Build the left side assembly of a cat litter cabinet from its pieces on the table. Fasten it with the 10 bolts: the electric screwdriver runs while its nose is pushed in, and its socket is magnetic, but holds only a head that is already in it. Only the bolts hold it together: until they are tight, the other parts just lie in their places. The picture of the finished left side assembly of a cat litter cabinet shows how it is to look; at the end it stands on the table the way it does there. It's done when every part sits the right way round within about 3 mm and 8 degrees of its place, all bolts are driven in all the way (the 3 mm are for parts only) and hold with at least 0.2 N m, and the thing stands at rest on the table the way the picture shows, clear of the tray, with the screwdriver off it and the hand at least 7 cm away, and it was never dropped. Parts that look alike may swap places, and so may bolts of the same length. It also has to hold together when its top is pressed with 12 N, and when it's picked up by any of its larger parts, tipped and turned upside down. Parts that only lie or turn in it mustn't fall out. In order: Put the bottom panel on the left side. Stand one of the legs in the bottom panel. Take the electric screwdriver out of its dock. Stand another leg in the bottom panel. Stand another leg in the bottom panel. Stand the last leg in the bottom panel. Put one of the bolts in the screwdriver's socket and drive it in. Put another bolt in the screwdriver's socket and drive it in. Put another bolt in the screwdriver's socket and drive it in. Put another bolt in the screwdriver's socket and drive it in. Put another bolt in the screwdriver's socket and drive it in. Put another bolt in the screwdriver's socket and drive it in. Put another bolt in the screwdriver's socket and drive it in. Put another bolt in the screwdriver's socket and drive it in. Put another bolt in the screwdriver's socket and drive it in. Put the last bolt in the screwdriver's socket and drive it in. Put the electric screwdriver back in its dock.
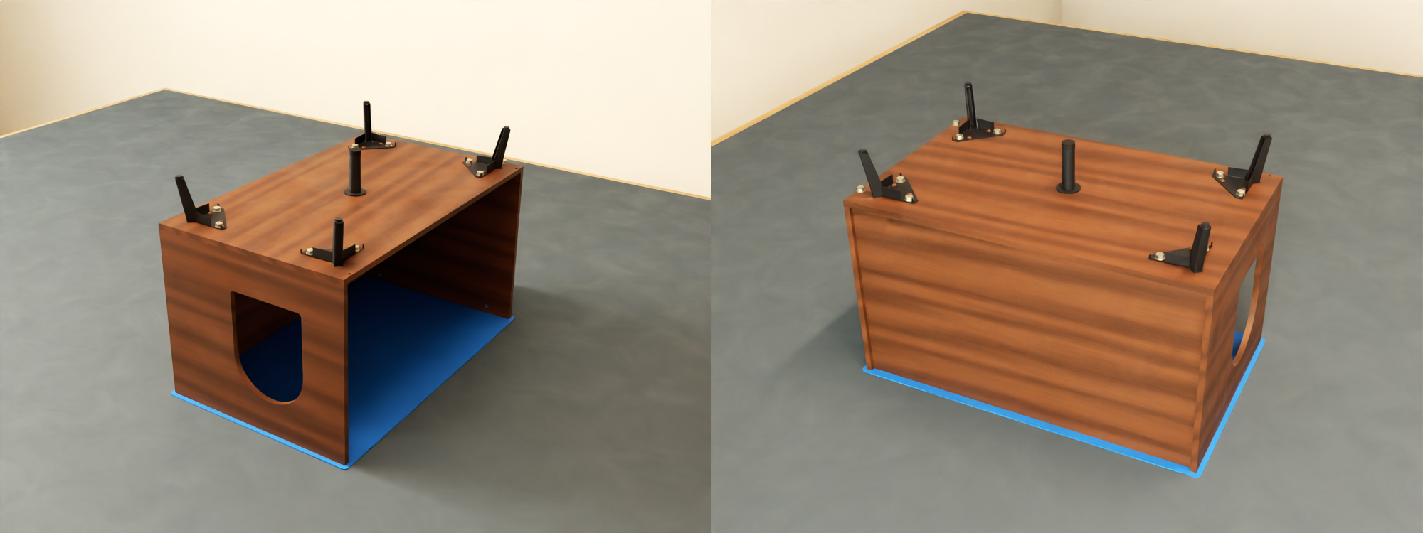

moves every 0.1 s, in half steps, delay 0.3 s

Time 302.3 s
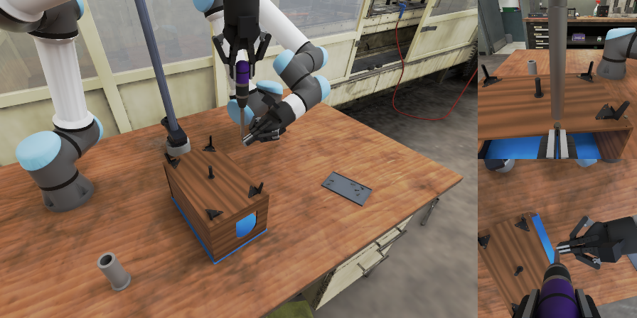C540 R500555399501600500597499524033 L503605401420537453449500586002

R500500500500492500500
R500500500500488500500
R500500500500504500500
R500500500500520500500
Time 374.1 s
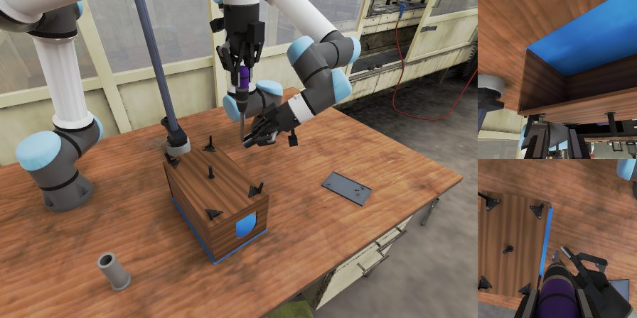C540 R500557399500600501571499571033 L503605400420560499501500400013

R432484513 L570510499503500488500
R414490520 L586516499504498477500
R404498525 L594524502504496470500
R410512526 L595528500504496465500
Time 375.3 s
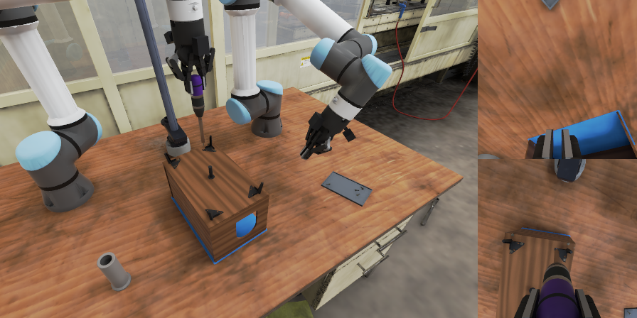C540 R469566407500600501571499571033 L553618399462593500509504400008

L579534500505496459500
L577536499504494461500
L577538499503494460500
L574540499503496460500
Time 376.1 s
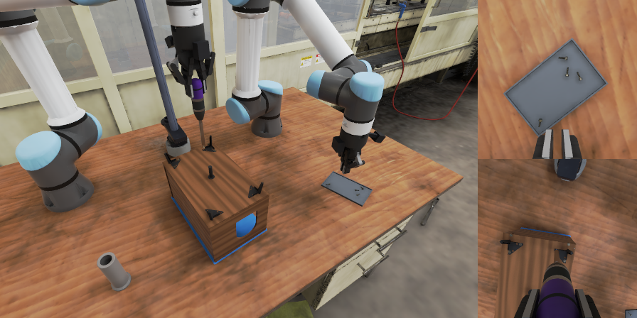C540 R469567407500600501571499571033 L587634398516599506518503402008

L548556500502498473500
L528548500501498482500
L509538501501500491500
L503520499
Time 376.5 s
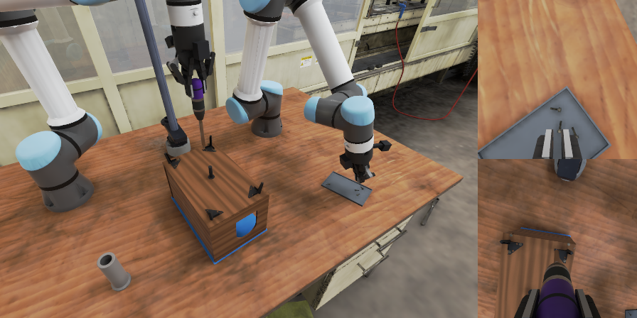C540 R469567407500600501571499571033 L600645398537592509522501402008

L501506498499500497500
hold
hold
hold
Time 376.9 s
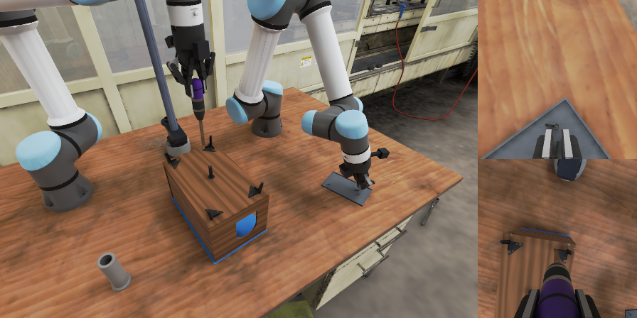C540 R469567407500600501571499571033 L602650398541591509522500403008

hold
hold
hold
hold
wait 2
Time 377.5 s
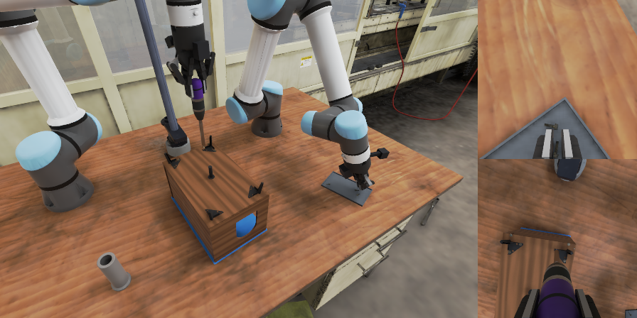C540 R469567407500600501571499571033 L602650398541591509522500403008

hold
hold
hold
hold
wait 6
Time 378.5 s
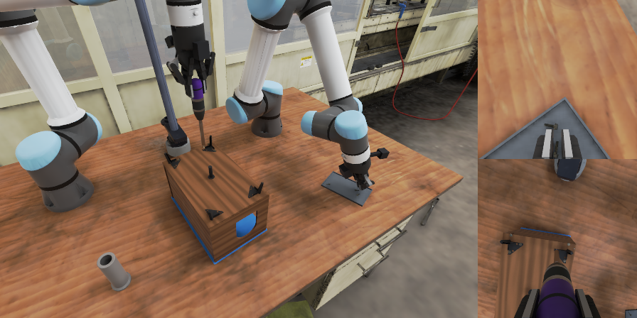C540 R469567407500600501571499571033 L602650398541591509522500403008

hold
hold
hold
hold
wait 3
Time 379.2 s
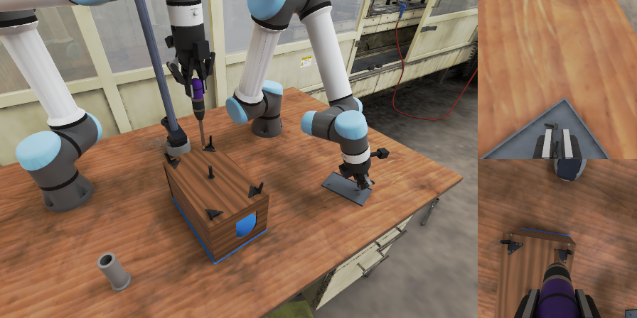C540 R469567407500600501571499571033 L602650398541591509522500403008

hold
hold
hold
hold
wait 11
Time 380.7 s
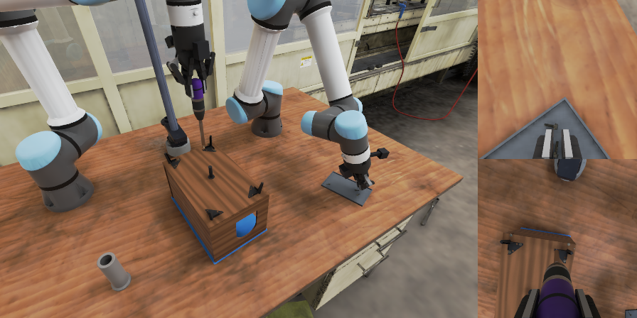C540 R469567407500600501571499571033 L602650398541591509522500403008

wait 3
R500502500 L499504502
R503508499 L499508502
R503508499 L500510500
R500504500 L500508500
R500502500 L500508500
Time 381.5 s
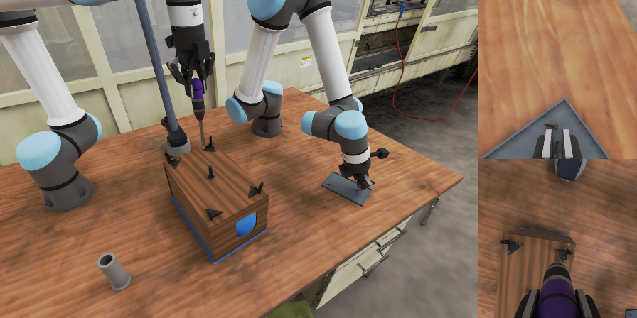C540 R469568407500600501571499571033 L601651398541591509522500403008

R500504500 L500508500
R500504500 L500506500
R500504500
R500504500 L500502500
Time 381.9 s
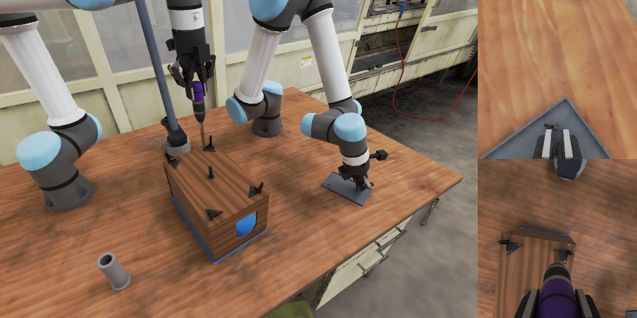C540 R469569407500600501571499571033 L602653398541591509522500403008

R500504500
hold
hold
hold
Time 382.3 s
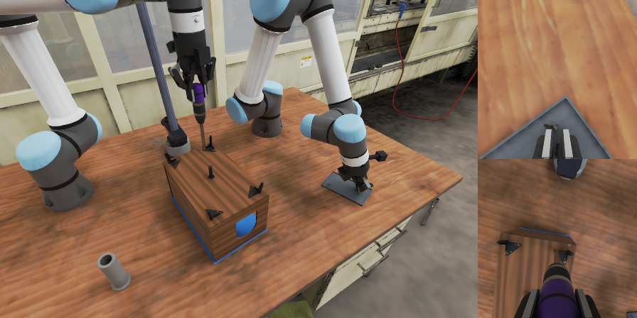C540 R469571407500600501571499571033 L602653398541591509522500403008

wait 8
L500502500500500500495
R500502500
R500506500 L500504500
R500508500
R500510500 L499502502
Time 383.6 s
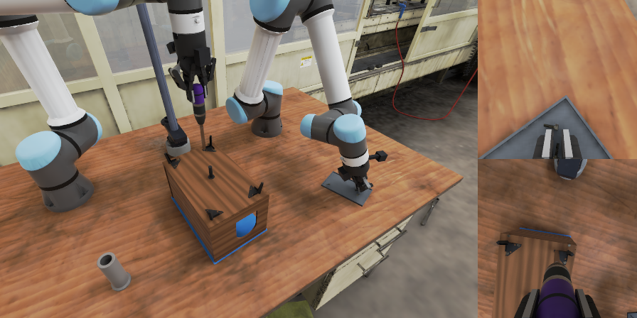C540 R469571407500600501571499571033 L602653398541591509522500403002

hold
L500500500
L500492500
L500480500
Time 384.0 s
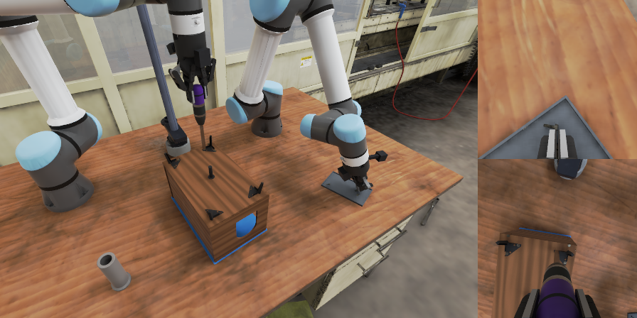C540 R469571407500600501571499571033 L601653398541591509522500403001

L500474500
L500476500
L501486498
hold
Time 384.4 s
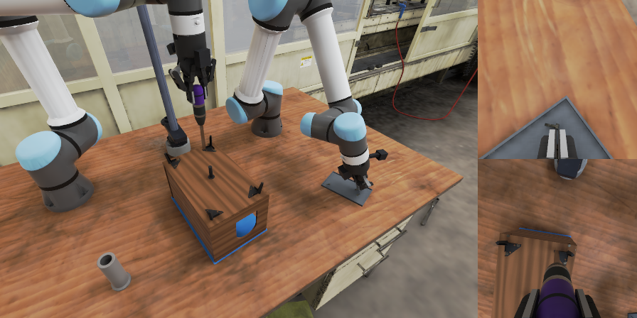C540 R469571407500600501571499571033 L601650398541591509522500403001

L500500500
hold
hold
hold
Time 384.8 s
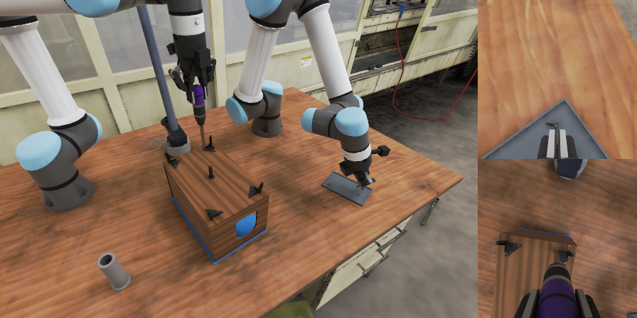C540 R469571407500600501571499571033 L601648398541591509522500403001

hold
hold
hold
hold
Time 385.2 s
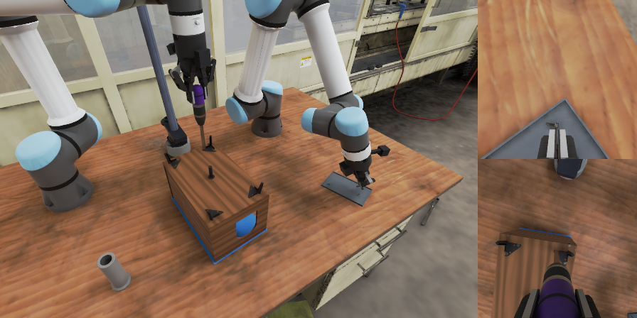C540 R469572407500600501571499571033 L601648398541591509522500403001

L500498500
L496484500499500502500
R500506500 L488470500500500504500
L468456500499502513500
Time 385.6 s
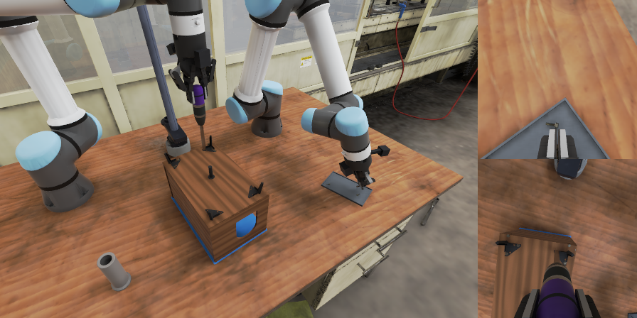C540 R469572407500600501571499571033 L601648398541591509522500403001

L446446501499504522500
R500506500 L426444501496504530500
L414450501497504537500
L409456500496504539500
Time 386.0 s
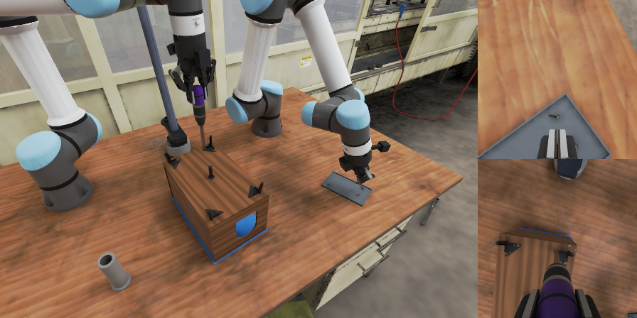C540 R469572407500600501571499571033 L597640398536593508521500402001

L407458501495504541500
R500498500 L504502500501500498500
hold
hold
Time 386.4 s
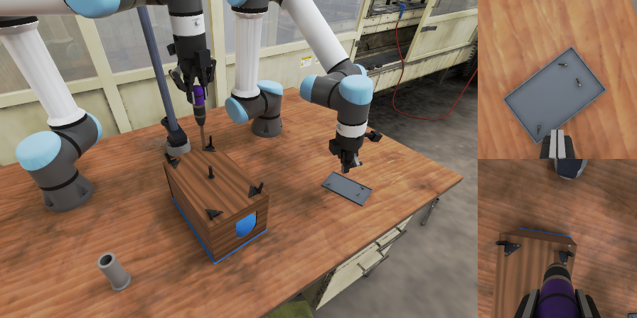C540 R469572407500600501571499571033 L578630398512599504518502402000

L501496498
hold
hold
hold
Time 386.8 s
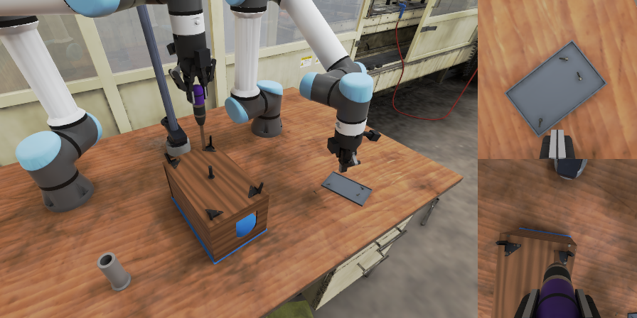C540 R469571407500600501571499571033 L581631398516599505518502402000

hold
hold
hold
hold
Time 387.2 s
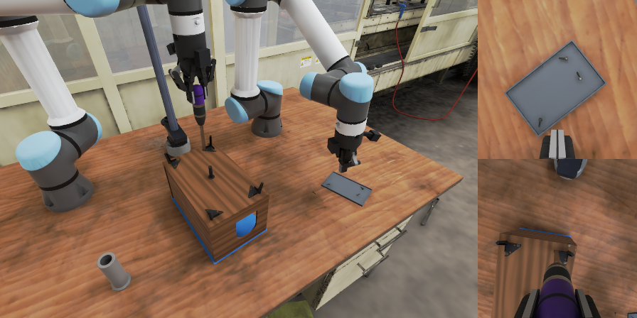C540 R469571407500600501571499571033 L581631398516599505518502402000

hold
hold
hold
hold
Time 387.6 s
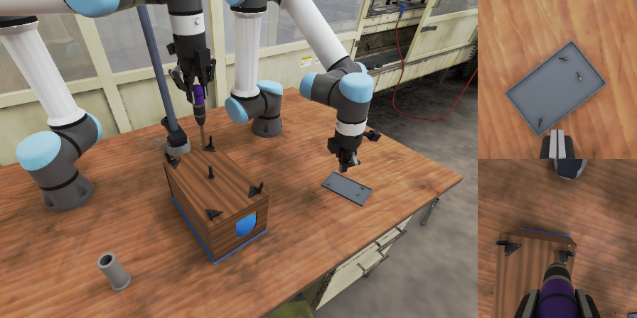C540 R469571407500600501571499571033 L581631398516599505518502402000

hold
hold
hold
hold
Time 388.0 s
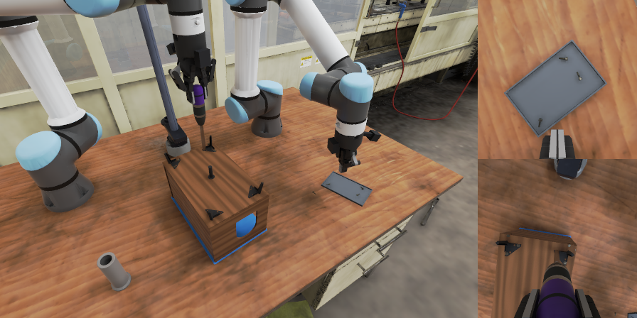C540 R469571407500600501571499571033 L581631398516599505518502402000

hold
hold
hold
hold
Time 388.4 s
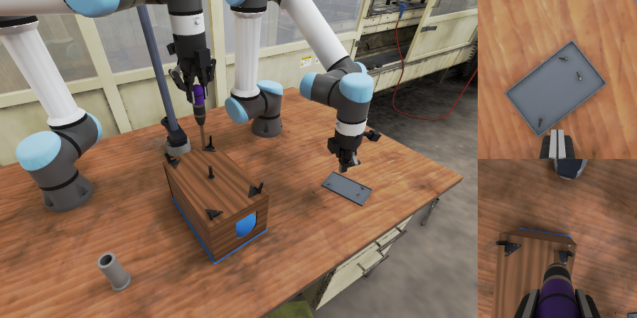C540 R469571407500600501571499571033 L581631398516599505518502402000

hold
hold
hold
hold
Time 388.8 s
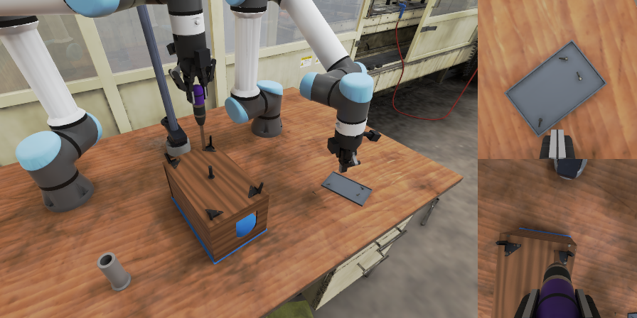C540 R469571407500600501571499571033 L581631398516599505518502402000

hold
hold
hold
hold
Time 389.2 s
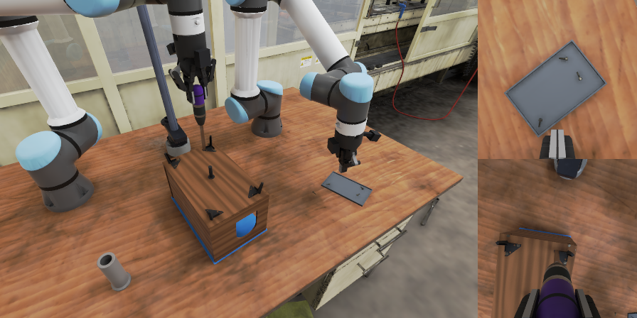C540 R469571407500600501571499571033 L581631398516599505518502402000

hold
hold
hold
hold
